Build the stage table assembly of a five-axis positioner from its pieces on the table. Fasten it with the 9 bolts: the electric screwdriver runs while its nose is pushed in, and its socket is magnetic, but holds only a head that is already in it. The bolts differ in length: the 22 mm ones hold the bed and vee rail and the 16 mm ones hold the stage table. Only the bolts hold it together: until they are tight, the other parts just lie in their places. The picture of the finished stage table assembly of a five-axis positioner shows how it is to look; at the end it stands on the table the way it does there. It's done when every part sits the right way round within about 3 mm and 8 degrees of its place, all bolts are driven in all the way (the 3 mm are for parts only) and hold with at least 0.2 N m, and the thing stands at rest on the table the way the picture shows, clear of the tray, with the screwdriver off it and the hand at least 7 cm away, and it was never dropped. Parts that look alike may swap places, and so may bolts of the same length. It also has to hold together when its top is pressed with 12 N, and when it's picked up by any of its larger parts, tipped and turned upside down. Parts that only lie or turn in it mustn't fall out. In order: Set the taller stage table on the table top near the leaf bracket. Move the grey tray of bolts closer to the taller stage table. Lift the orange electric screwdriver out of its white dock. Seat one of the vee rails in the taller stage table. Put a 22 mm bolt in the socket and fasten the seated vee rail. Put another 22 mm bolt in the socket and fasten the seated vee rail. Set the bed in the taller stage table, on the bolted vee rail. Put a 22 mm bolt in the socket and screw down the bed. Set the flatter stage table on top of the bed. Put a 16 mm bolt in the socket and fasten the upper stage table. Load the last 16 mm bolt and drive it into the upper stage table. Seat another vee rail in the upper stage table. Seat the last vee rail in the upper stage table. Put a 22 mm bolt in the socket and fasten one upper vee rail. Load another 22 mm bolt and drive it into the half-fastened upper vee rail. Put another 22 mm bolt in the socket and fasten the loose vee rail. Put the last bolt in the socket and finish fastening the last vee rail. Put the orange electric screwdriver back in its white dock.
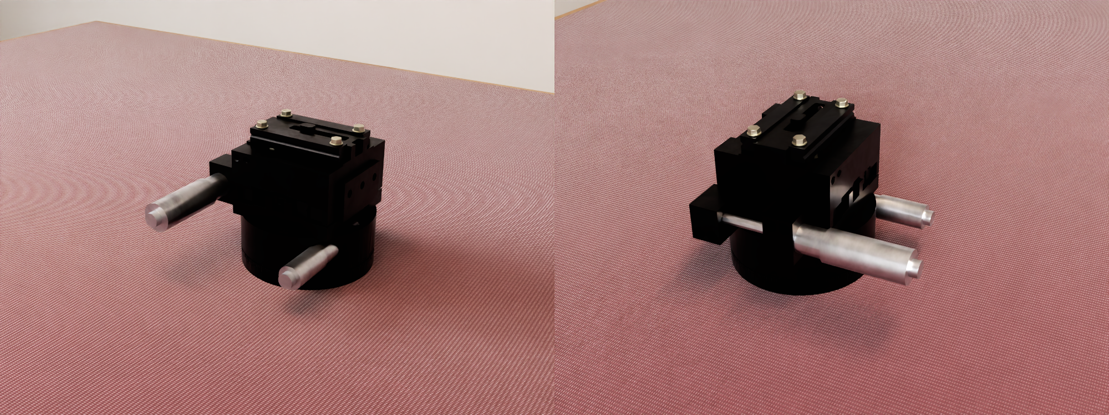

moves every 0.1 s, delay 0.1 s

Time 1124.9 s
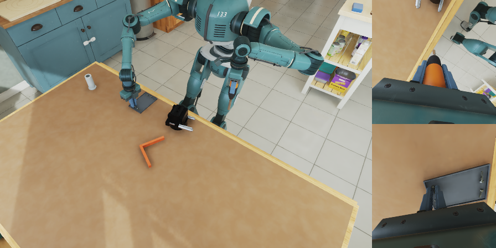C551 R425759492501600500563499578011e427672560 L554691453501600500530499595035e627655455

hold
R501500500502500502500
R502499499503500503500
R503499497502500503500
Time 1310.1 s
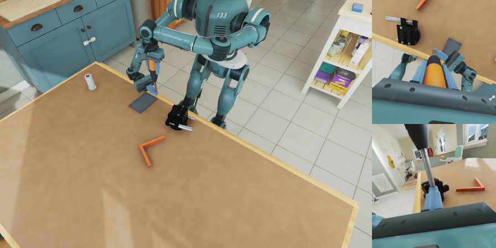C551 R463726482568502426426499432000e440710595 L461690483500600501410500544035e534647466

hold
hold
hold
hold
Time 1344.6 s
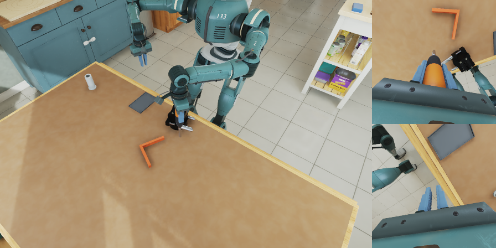C551 R440723540502600495416499446013e424670616 L494697415501600500470500596035e561653449

R500500503503500501500
hold
hold
hold
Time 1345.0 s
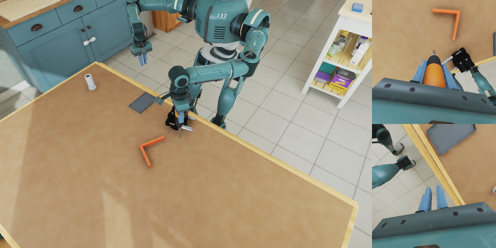C551 R439723541500600499416500446013e424671615 L494697415501600500470500595035e561653449

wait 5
B500499499
B501495491
B502489480
R499501501 B503481467
B503475457
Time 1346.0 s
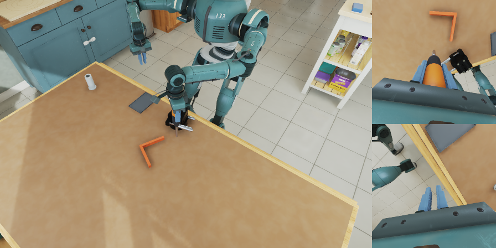C551 R436723547500600499414499449013e422671624 L486697419500600501473500596035e551653450

B503471449
B504468444
B504467442
L500499500 B504467443
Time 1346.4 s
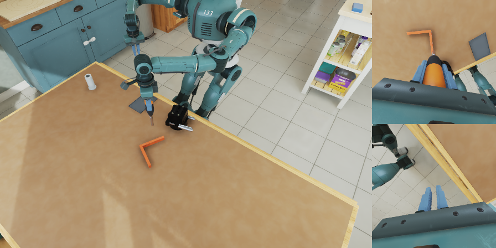C551 R425723569500600499408499461013e422671644 L456697435501600500487500599035e528653456

B503470447
B503474454
B503480464
B502487476
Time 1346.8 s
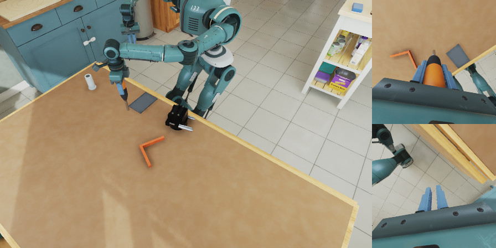C551 R415723596500600499403500477013e425671671 L425697459501600500503500600035e499653469

B501494488
B502496492
B505492483
B509484468
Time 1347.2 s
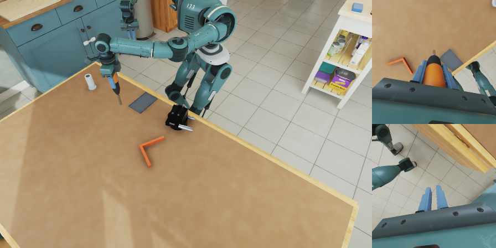C551 R413723605500600499402499482013e427671679 L416697467501600500508500600035e491653473

B513476453
B516470443
B518467436
B518467435
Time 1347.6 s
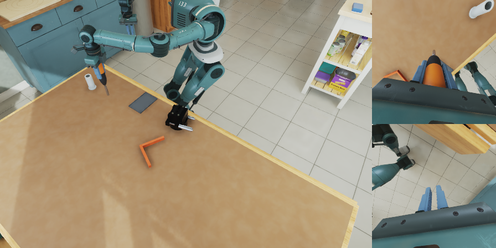C551 R408723625499600500400499495013e430671696 L392697488501600500521500598035e467653484

B517469438
B515472445
B512477455
B508484468
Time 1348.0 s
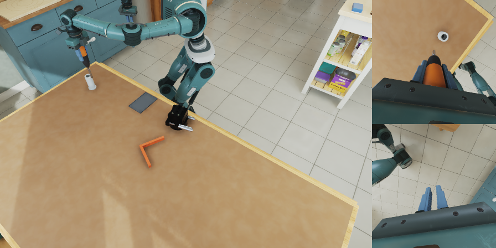C551 R404723655499600499401500513013e440671721 L363697523501600500539500592035e436653505

B504492483
hold
hold
hold
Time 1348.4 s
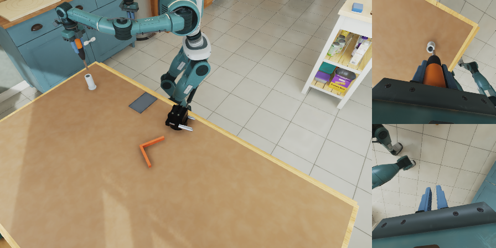C551 R404723665499600499402500520013e444671728 L356697536501600500545500590035e427653513

hold
hold
hold
hold
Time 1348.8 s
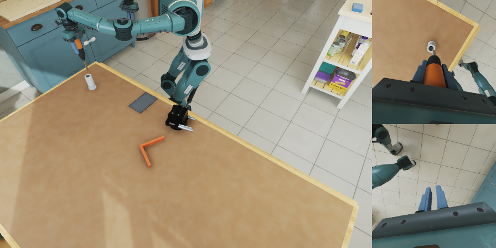C551 R404723664499600500402500519013e444671728 L356697536501600500544500590035e427653513

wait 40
L500500499
L498505495
L496511492500499500500
L496519493
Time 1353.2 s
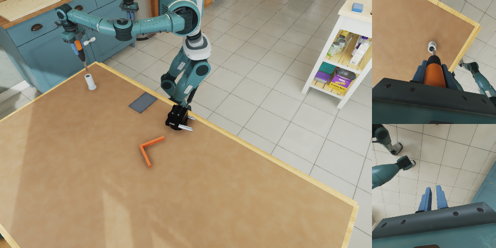C551 R404723665499600500402500519013e444671728 L355700534501600500544500590035e427654513

L497525495
L499528498
L500528499
L501528499
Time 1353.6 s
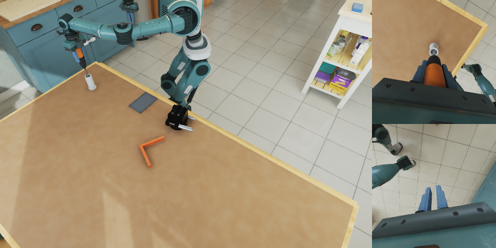C551 R404723664499600500402500519013e444671728 L354710533501600500544500590035e427659513

L501527499
L501522500
L500516500
L499511501
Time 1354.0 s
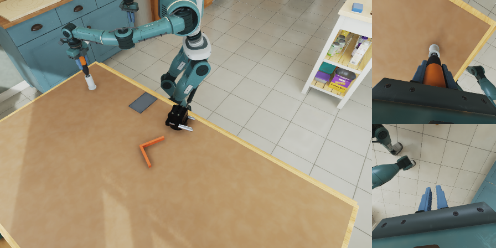C551 R404723664499600500402500519013e444671728 L354722532501600500544500590035e427665513

L500508500
L500506500
L500505500
L500503501
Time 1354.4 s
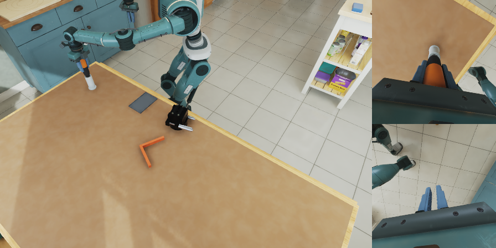C551 R404723664499600500402500519013e444671728 L354726532501600500544500590035e427667514

L500502500
hold
L499502500500500500527
hold
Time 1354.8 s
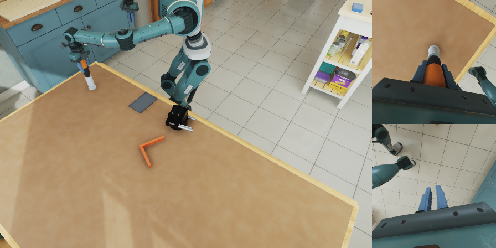C551 R404723665499600500402499519013e444671728 L354726533501600500544500590037e427667514

hold
L501500500
hold
hold
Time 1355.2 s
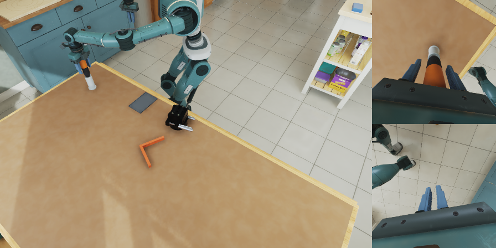C551 R404723665499600500402500519013e444671728 L354727533501600500544500590062e427667514

hold
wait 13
L500493500
L501485501
L501478501
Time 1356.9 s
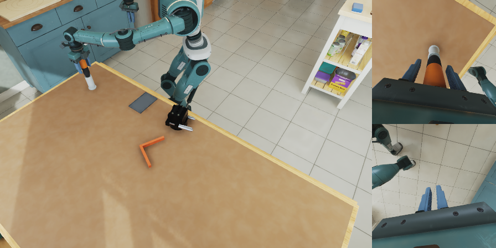C551 R404723665499600500402500519013e444671728 L354725533501600500544500590062e427667514

L500475500
L500473499
L500474500
L500474500
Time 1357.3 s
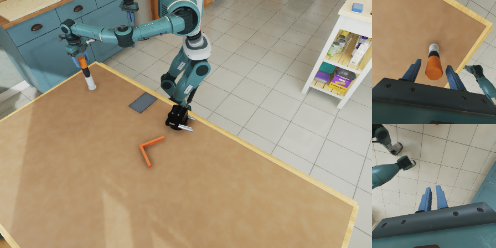C551 R404723665499600500402500519013e444671728 L354714533501600500544500590062e427662513

L500475500
L500479500
L500484500
L500489500
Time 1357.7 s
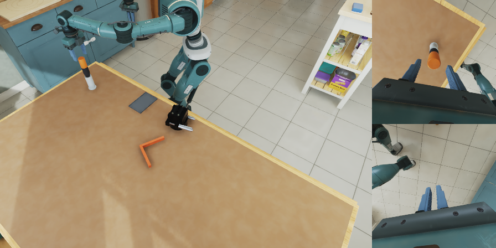C551 R404723665499600500402500519013e444671728 L354704533501600500544500590062e427657513

L499493500
L499495500
L500497500
hold
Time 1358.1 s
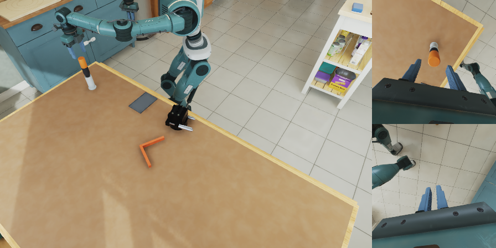C551 R404723665499600500402500519013e444671728 L354701533501600500544500590062e427655514

hold
L500500500
hold
hold
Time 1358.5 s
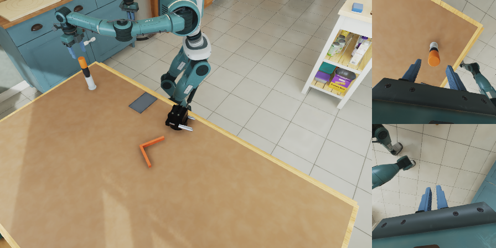C551 R404723665499600500402500519013e444671728 L354701533501600500544500590062e427655514

hold
hold
hold
hold
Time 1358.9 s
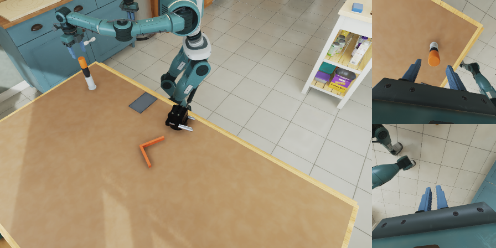C551 R404723665499600500402500519013e444671728 L354700533501600500544500590062e427655514

done
